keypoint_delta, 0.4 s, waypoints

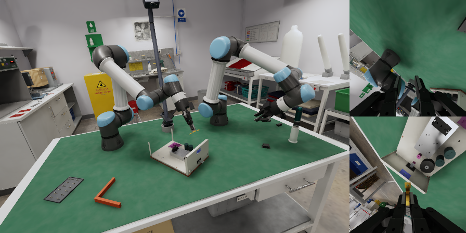R 59 393 796, 34 83 -45, 18 41 90, 7. L 474 429 935, -47 65 60, -32 50 -80, 30. Camera 1360, -3 38 92, 100 8 0

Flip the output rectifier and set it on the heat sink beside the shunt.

R506523463460537556467521544 L586502603563550441528561452
